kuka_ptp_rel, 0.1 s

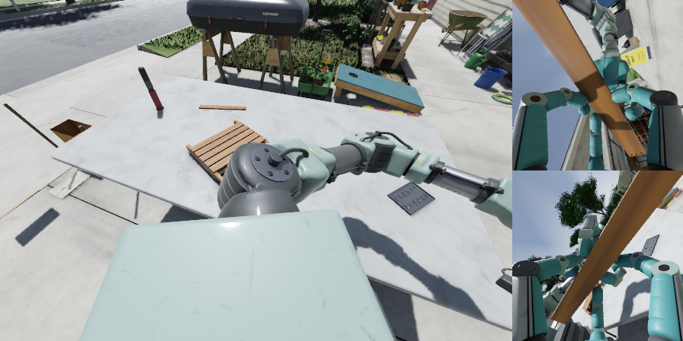R joints 38 45 -40 114 -58 35 -73, 485 -53 1044, 23 96 13, 4 12 -99, 62, tips 0 -39 141, 33 20 141, -34 20 141. L joints 68 30 -68 89 -44 61 86, 482 -58 1061, -26 -97 0, 0 0 -100, 36, tips 0 30 133, 19 -15 131, -19 -15 131. Torso joints 313. Base. Head 85 50. Camera 33 76 1343, 5 63 -77, 100 -9 0

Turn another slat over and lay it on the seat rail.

R: GRIP(62.4)
L: GRIP(21.4)
